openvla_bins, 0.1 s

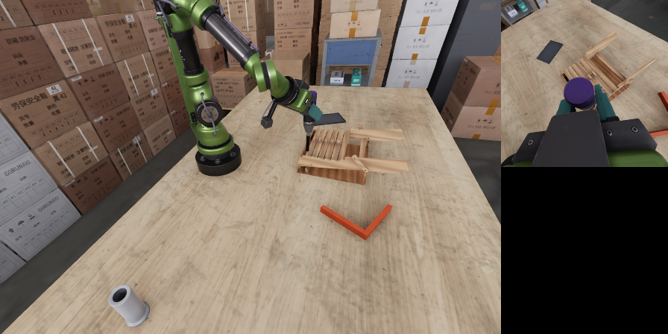R 176 -158 669, 65 20 73, 61 44 -66, 38. Camera 504, -10 -80 -60

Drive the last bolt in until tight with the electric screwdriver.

128 129 129 128 128 128 1
